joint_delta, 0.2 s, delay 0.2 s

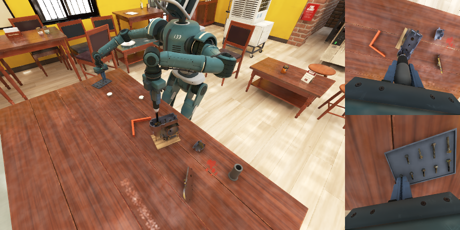R joints 57 68 -79 61 -91 68 -110, 434 -567 15, -1 1 -100, 98 21 -1, 3. L joints 106 54 -94 94 -80 99 -141, 479 295 304, 0 0 -100, 0 100 0, 30. Torso joints 393. Base. Camera 806 777 766, -48 -53 -70, -74 67 1

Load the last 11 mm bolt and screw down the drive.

R499499500498500499499497 L488505497513492487505470
